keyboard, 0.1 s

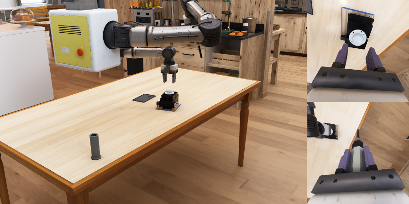R 226 246 1796, 25 91 34, 97 -24 -7, 30. L 84 557 1912, 0 100 0, 93 0 -37, 47. Base. Camera 733, -1 34 94, 100 3 0

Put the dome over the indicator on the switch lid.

R> x30
